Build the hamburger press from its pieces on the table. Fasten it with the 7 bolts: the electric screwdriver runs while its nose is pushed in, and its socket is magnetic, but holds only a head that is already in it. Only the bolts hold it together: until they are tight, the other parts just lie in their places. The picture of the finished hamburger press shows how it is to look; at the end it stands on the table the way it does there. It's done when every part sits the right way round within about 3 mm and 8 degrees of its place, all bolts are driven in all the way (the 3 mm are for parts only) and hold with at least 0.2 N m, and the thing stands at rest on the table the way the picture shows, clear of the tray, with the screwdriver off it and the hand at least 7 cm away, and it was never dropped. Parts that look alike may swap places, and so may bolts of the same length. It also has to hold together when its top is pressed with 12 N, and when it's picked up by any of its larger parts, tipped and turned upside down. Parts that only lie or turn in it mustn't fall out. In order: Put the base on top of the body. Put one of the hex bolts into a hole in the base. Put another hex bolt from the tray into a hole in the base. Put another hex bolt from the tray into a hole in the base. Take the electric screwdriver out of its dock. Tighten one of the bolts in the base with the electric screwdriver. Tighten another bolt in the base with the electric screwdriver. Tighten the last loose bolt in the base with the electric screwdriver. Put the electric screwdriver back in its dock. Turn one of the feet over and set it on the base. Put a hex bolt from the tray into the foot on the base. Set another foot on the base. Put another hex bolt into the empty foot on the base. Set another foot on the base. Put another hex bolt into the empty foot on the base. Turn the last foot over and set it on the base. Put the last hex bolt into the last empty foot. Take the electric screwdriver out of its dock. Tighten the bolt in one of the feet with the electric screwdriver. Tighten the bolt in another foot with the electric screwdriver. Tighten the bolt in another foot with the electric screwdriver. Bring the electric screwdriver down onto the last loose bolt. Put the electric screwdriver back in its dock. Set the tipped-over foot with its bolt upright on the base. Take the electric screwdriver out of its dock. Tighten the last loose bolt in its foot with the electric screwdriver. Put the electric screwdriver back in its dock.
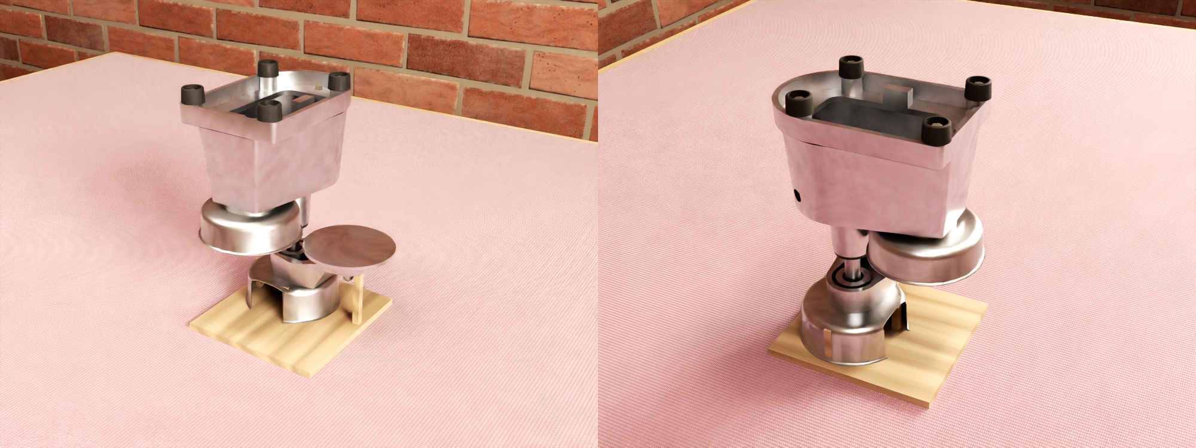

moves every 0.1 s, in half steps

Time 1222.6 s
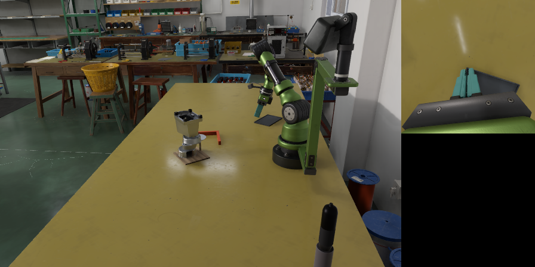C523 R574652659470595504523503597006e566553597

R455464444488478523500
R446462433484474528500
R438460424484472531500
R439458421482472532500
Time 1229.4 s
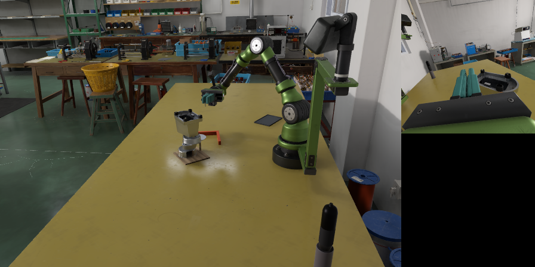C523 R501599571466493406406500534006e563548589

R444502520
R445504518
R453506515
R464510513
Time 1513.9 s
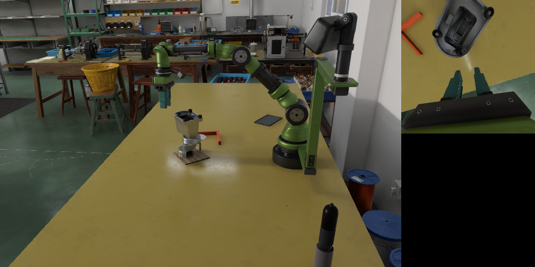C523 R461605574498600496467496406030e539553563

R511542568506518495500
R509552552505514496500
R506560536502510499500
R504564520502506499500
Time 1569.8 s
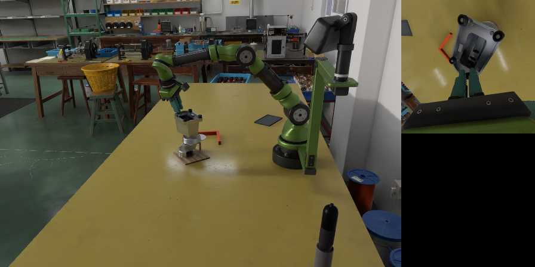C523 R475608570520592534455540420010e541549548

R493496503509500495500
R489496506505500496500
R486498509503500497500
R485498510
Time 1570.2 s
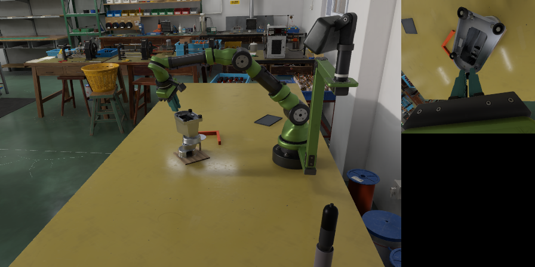C523 R472607572523589539456545422010e537553547

R482498509
R482498509
R483498511
R483498511
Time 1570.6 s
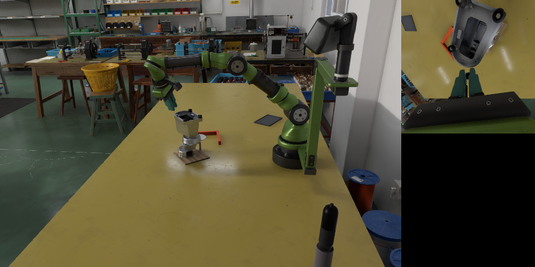C523 R469607574523589539456545422010e533557547

R485498510
R489500506
R495500504
R497500503
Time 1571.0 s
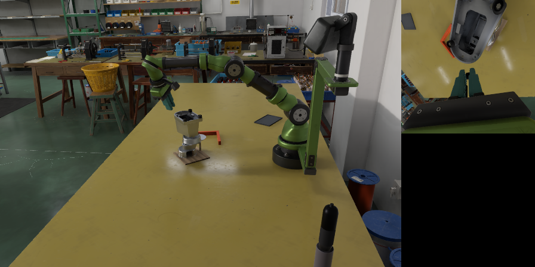C523 R466607575523589539456545422010e531560548

hold
hold
hold
Re500500484
hold
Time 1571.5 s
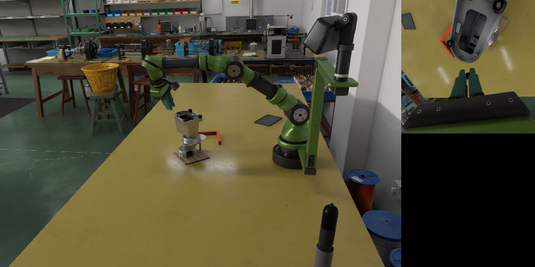C523 R466607575523589539456545422010e530561547

hold
hold
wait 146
R499500498
R498500494
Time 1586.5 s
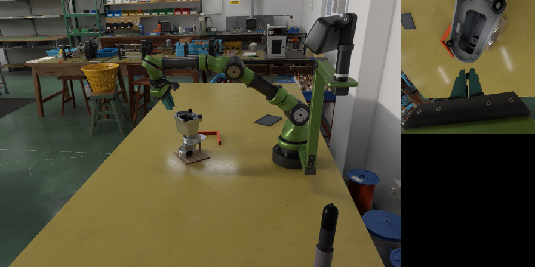C523 R466607575523589539456545422010e530561546

R497498487
R492498478498498501500
R489500468497498503500
R486500457497498503500
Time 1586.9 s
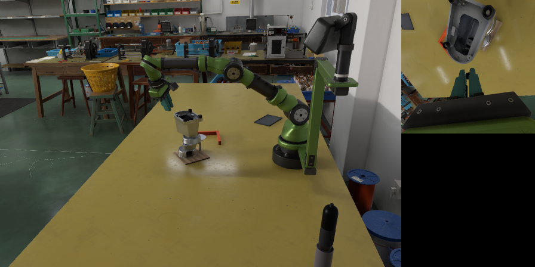C523 R465606570522590538456544421010e529562544

R485500450497498503500
R489502445497498503500
R493508441497498503500
R495512440496498501500
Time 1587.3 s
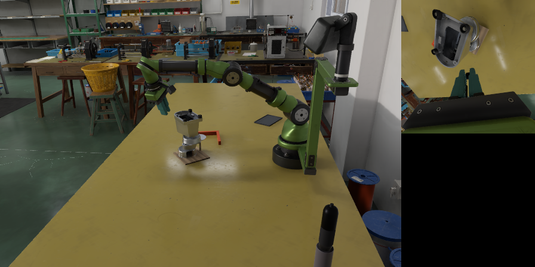C523 R462607560520591536457541420010e528565540

R498516440496496501500
R501518438
R504520438498498501500
R505524437498498501500
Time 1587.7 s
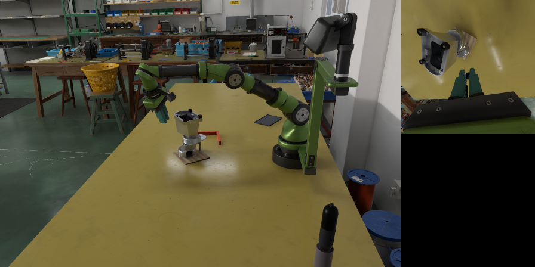C523 R462611545518592535458539418010e529566534

R505522437497498503500
R504522438
R501520438497498500500
R501520438497498500500
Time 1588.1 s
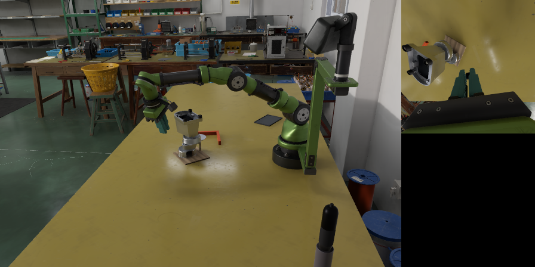C523 R463616530517593533459537417010e529568528

R505522439497498503500
R505524439497498503500
R503524443497498500500
R503528449497498500500
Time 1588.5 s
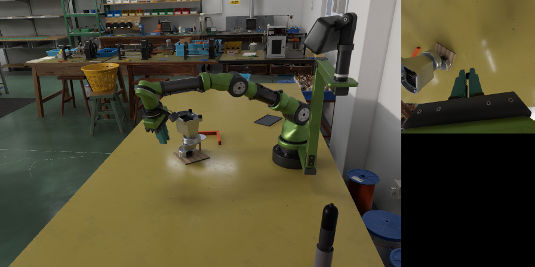C523 R464621517516593532460536415010e529571523

R503534456497498503500
R502542465497498503500
R503546472496498501500
R503550482496500501500
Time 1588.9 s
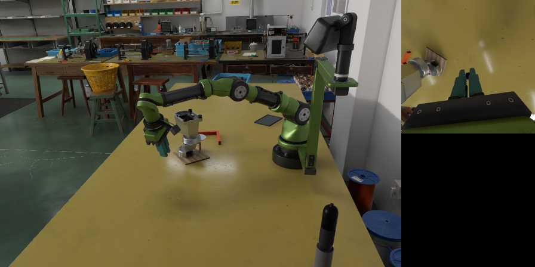C523 R465630509514594530461533414010e529573520

R504552489497500503500
R504554489495500504500
R502554490
R504550492496500501500
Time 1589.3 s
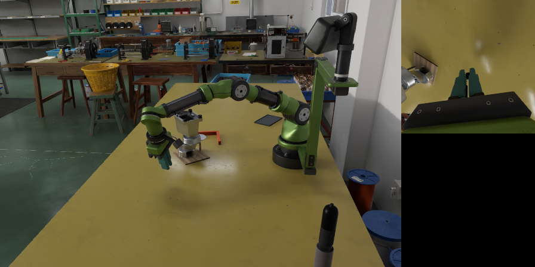C523 R465642507513595528460530413010e529573519

R505544493496500501500
R502534496
R500526497498500501500
R502518499
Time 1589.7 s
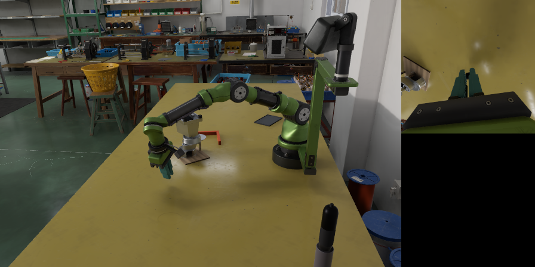C523 R466650506512596526460528413010e529575519

R500512500
hold
R500500500
hold
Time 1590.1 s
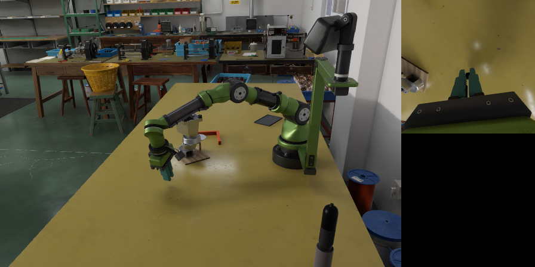C523 R466652506512596525460528413010e528575519

hold
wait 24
R500502500497500503500
R500504500494500502500
R500506500490500503500
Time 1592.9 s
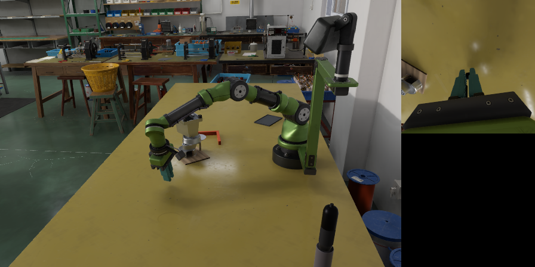C523 R466652505511597522460525412010e529574520

R500508503485500507500
R500510503482500509500
R498510501479500509500
R498510501479500509500
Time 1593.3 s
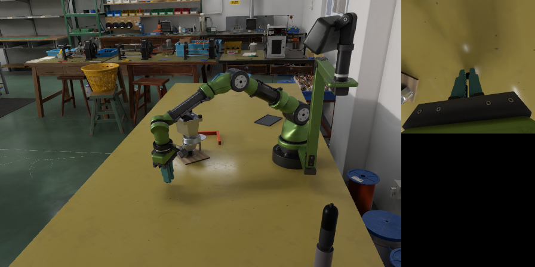C523 R466655506504600508459509409010e530567526

R500510503480500511500
R500510500482500509500
R500510500487500506500
R500508500491500502500
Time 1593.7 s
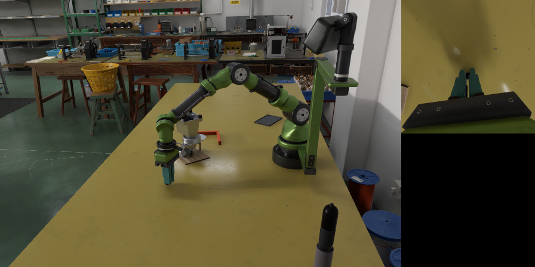C523 R466657506498600496459496409010e531563532

R500508500494500502500
R501506502
R500506500
hold
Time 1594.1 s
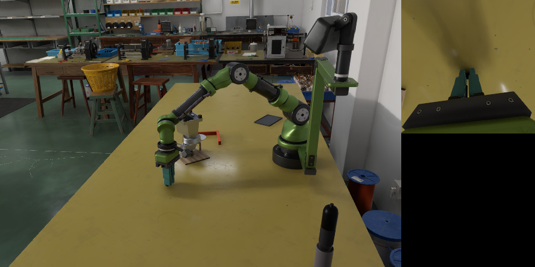C523 R466658506498600495459494409010e531563533

R500502500
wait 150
R500502500500500500518
hold
hold
hold
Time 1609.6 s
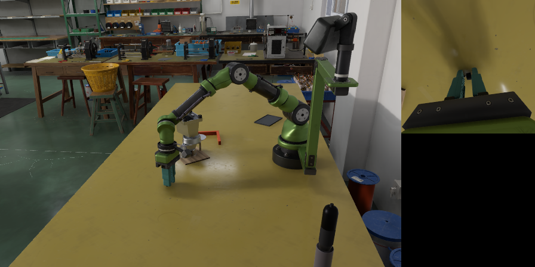C523 R466658506498600495459494409027e531563533

hold
hold
hold
hold
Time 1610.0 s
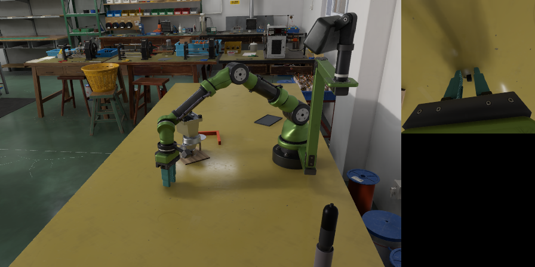C523 R466659506498600495459494409028e531563533

hold
hold
hold
Re503500487
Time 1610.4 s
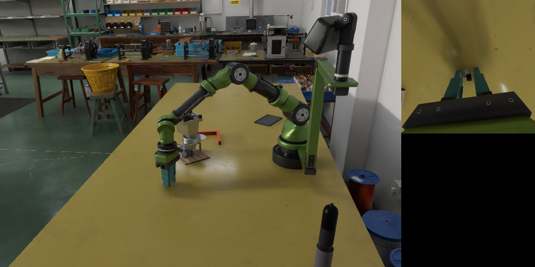C523 R466658506498600495459494409028e531563533

hold
hold
hold
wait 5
R500498500
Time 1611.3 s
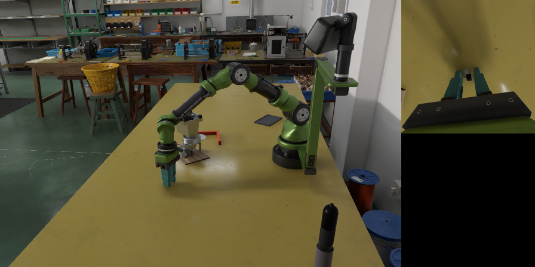C523 R466658506498600495459494409028e531563531

R500494500
R500490500
R500488500
R500488500500494500500
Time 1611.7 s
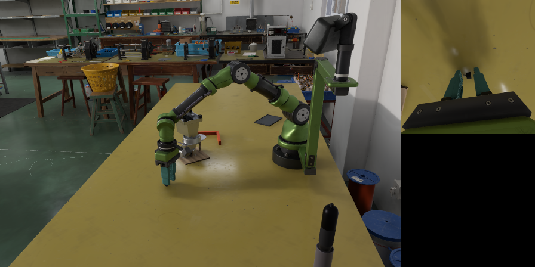C523 R466656506498600495459494409028e532562531

R498488501501486502500
R500492503501478502500
R500496503500472503500
R500500503500468503500
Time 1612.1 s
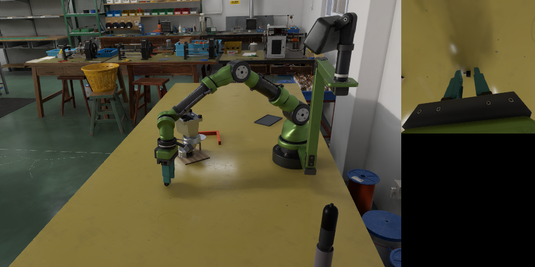C523 R466655507497600495474494404028e532561533

R500500503500466503500
R501500502501464502500
R500500503503464503500
R498502501500464503500
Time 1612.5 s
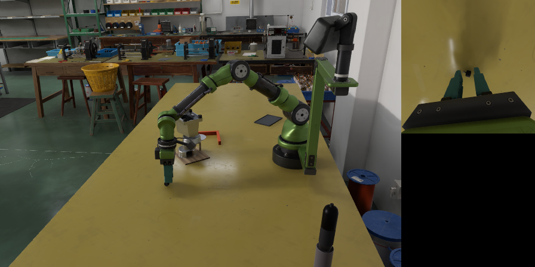C523 R466655507496600494504494400028e532561535

R500500503500464503500
R500500503500466503500
R500500503501466504500
R500502503501464504500
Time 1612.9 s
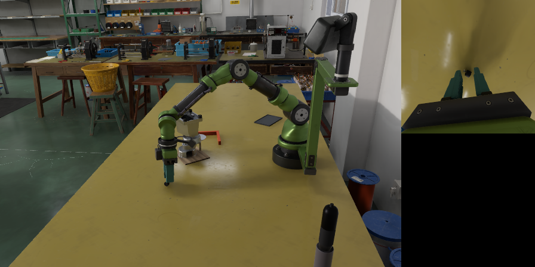C523 R466655508495600493531495405028e532560537

R500500503500464503500
R500500503501466502500
R500502503501466502500
R500500503500464503500
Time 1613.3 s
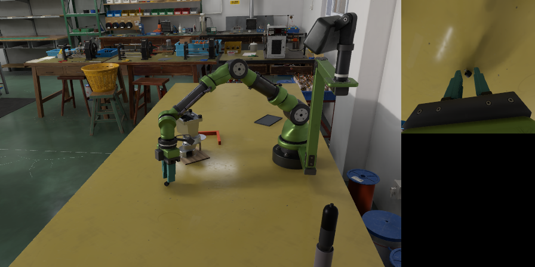C523 R466655508496600492556496417028e531561540

R500500503501464504500
R500500503501466504500
R500500503500466503500
R501500502500464503500
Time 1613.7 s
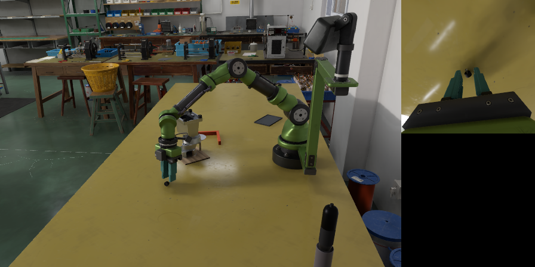C523 R466655509495599491576498436028e531561542

R500502503500464503500
R498504501500468503500
R500504503501474502500
R501506502501480502500
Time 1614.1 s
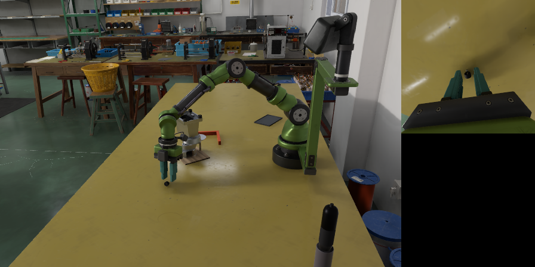C523 R465656510495599490589500455028e530562545

R500508500501488502500
R500508500
R500506500500498500500
hold
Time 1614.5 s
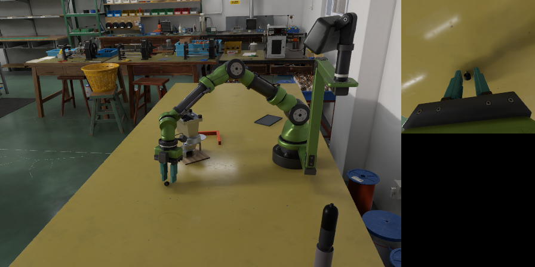C523 R466657510495599490591500459028e529562545

hold
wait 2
Re504496486
hold
hold
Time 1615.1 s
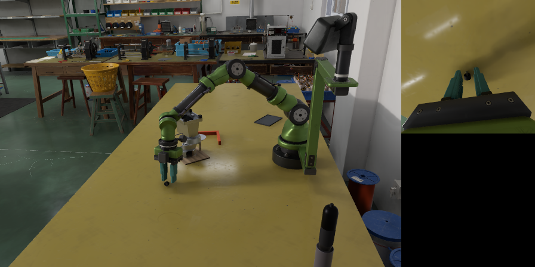C523 R465657510495599490591500459028e530562543

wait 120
R500502500
R500504500500502500500
R497508500
R497510500499502498500
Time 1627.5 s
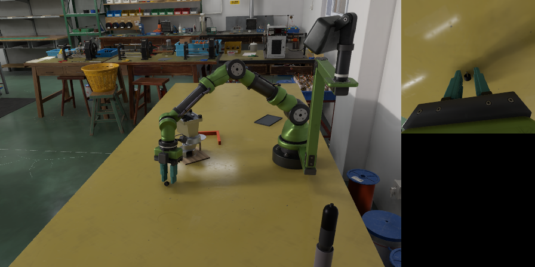C523 R465658510495599490591500458028e529562543

R497510500499504498500
R498510501
R498510501
R498508501
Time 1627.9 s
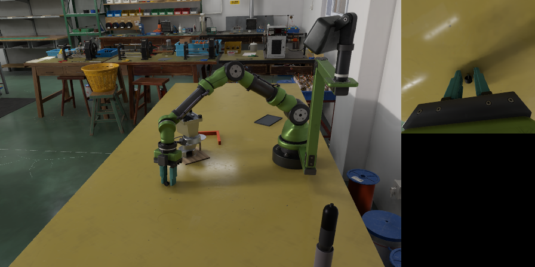C523 R465660510496599490590499456028e528564543

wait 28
R498504501500500500472
hold
hold
hold
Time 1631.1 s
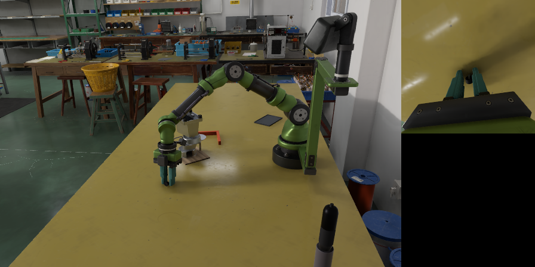C523 R464661510496599490590500456016e528564543

R503504497
hold
hold
hold
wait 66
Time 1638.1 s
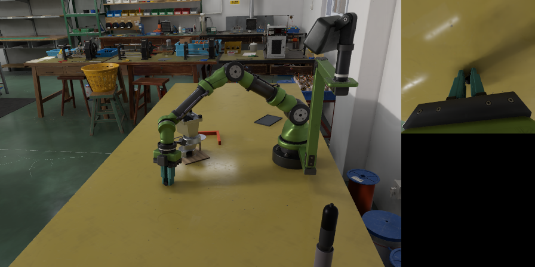C523 R464661510495599490590500456016e528564543

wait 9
R503502497
R503500497
R502494499
R501486502
R499478508503500500500
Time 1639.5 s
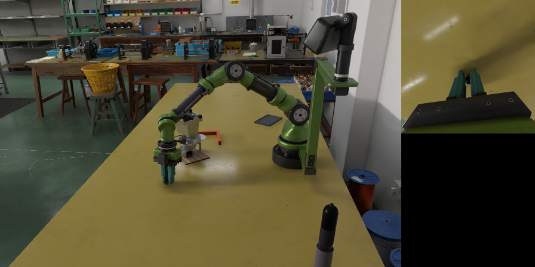C523 R465659510496599490590499456016e529563543

R498470517506498498500
R497460531512494496500
R499452547518494493500
R501446561521492491500
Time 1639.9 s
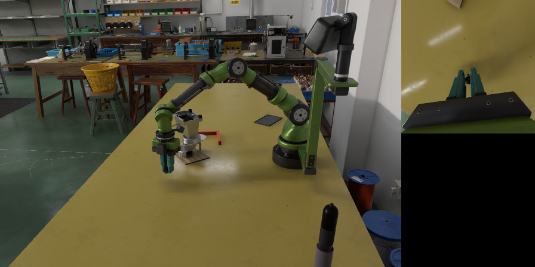C523 R465649518500600501591500460016e531560543

R502442576525490490500
R503440583528490487500
R501436584531490485500
R501432587533490484500
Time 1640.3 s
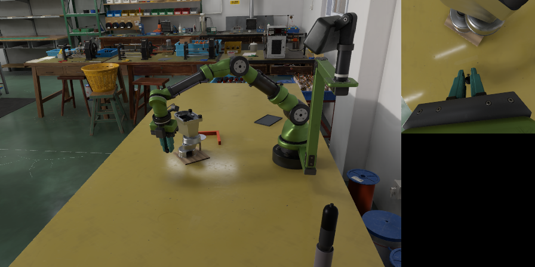C523 R465635537509597522594499467016e533558542

R501430587532490482500
R504430587532490482500
R507428585535492482500
R506424580538494480500
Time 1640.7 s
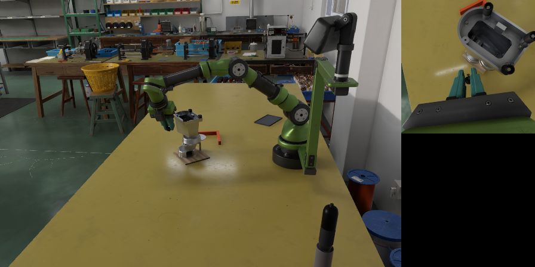C523 R466619556519586546596494472016e532560540

R506422577539494479500
R508420571541496477500
R508418563544500478500
R507424551548502477500
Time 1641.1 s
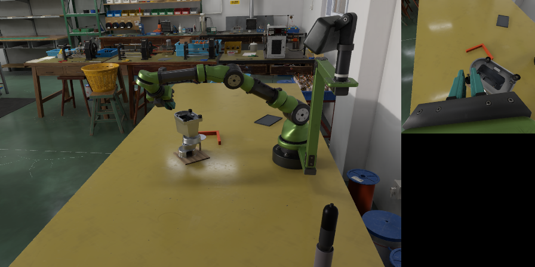C523 R467601571531564571595487471016e528566536

R509434534552504478500
R509452511553504483500
R507474492553506486500
R505498478549506491500
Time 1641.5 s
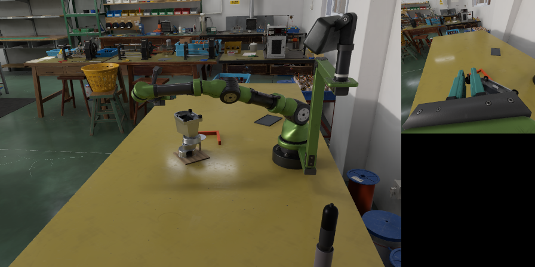C523 R469592573539532586592488463016e524577528

R505518465543504496500
R505528462533502499500
R504534463523502502500
R502530470514502501500
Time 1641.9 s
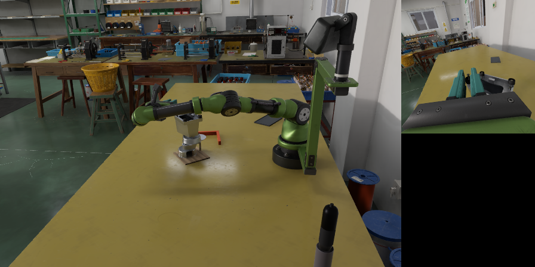C523 R470599564542507591591498458016e523587520

R499522483508500501500
R499512493e500516490
hold
hold
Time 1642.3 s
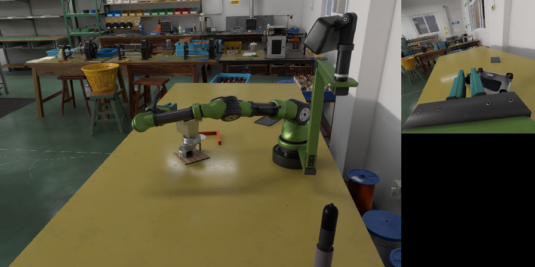C523 R470601562541505591591499459016e523591518

R500500500
hold
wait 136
R499498498504500499500
R499496498510500497500
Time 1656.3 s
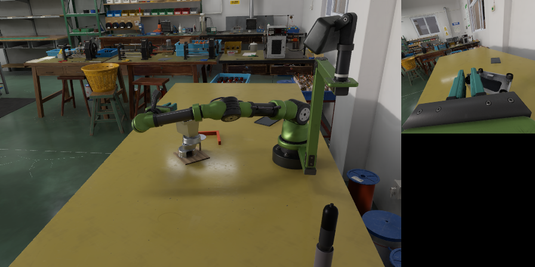C523 R470600562541503591591500459016e523591518

R499494498515500493500
R500492497521500491500
R499490496525500490500
R497488497527502489500
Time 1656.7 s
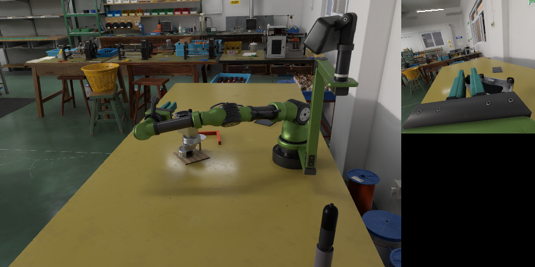C523 R470598561541485590591500458016e523596516

R497490497524502488500
R499492496521500491500
R499494496515500493500
R499496498507500497500
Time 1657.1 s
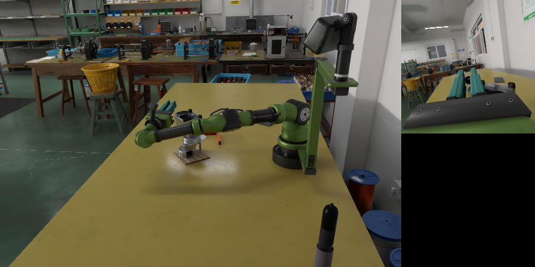C523 R469597561540471587591500458016e523601515

hold
R500500500502500499500
hold
R500500500500500500500
